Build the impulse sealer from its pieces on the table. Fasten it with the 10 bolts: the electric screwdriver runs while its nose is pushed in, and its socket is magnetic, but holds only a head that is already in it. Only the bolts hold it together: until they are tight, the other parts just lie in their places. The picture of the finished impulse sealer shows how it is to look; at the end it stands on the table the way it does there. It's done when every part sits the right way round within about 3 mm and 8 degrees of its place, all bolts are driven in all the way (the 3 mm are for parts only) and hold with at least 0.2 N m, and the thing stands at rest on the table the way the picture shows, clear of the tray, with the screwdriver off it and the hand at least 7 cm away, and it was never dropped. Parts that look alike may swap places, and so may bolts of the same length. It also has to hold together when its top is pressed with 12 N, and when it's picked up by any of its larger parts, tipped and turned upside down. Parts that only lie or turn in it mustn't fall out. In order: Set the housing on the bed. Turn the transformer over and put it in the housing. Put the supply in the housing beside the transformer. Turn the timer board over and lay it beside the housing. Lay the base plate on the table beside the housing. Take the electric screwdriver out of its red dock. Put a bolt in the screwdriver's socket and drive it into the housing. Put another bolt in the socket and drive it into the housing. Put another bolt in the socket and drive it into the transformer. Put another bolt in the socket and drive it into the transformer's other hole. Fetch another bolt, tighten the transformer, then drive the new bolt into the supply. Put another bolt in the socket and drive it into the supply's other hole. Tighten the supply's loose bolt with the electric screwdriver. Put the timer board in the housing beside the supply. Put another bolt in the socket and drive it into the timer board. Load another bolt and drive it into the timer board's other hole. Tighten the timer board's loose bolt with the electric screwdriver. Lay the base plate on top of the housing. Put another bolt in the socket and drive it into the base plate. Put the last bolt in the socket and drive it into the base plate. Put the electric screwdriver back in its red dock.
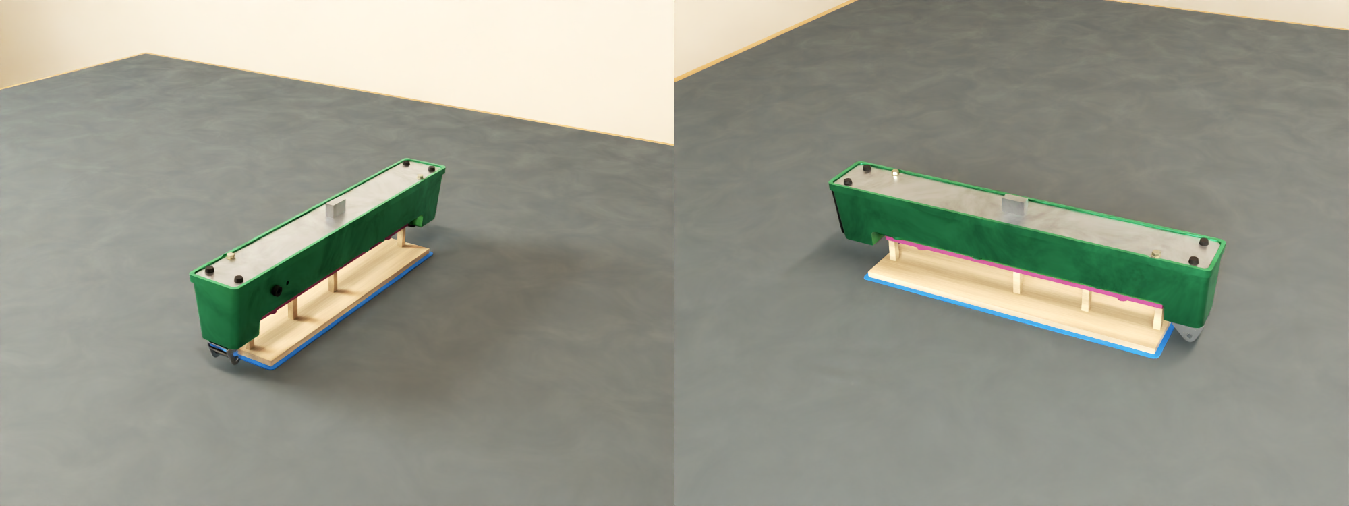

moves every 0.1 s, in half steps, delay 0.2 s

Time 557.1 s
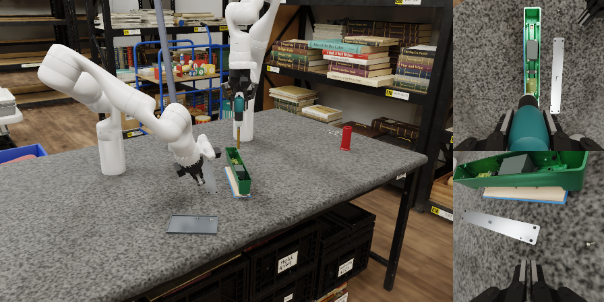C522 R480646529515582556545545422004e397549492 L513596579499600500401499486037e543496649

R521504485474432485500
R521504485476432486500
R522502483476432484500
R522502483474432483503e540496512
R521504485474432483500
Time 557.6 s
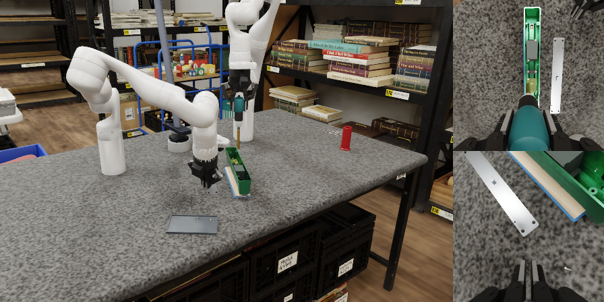C522 R486647525498592540589520458005e413550495 L513596579499600500401499486037e543496649

R523504486474432483500
R522502483474434483500
R524500484474434483500
R522504483474434483500
R521504485476434484503e501494503
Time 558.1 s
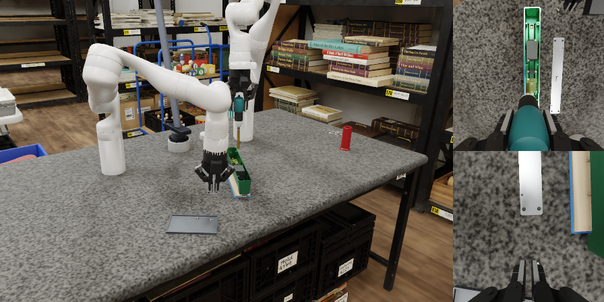C522 R492647521495599516599502517007e421547498 L513597579499600500401499486037e543496649

R519508486477440486500
R518516488481448488500
R511526494489466491500
R503534497495488496500
R498526499
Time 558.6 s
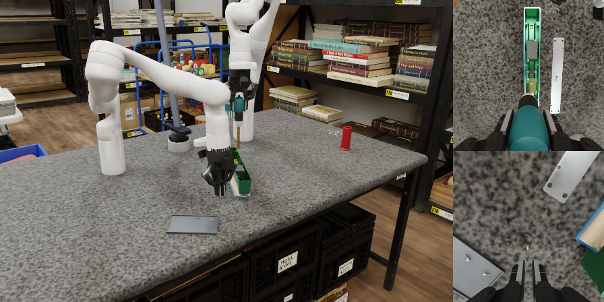C522 R497650517506600495574499568009e421546499 L513597579499600500401499486037e543496649

R499510502
hold
hold
hold
hold
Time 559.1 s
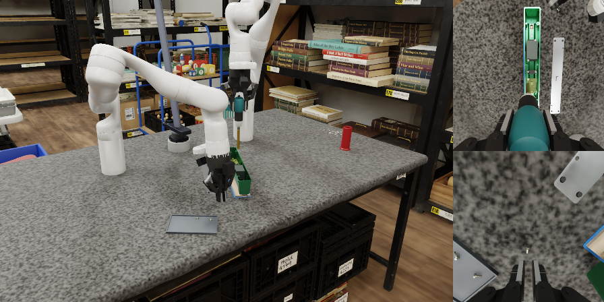C522 R498654517508599493570499572009e422548498 L513596579499600500401499486037e543496649

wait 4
R500502500
R500506500500504500500
R498512499500508500500e503510497
R497518501500512500500
R497520501500512500500
R500518500
R500516500
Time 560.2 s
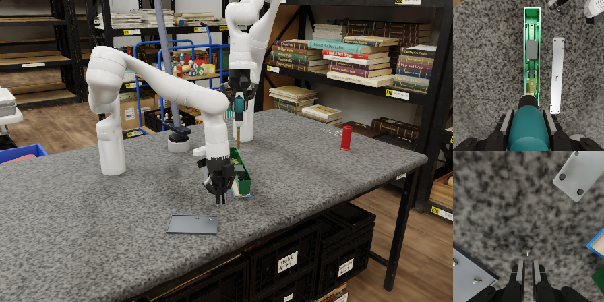C522 R497657517507599493574499568009e422550497 L513597579499600500401499486037e543496649

R500512500
R500508500
hold
R500504500500500500491
hold
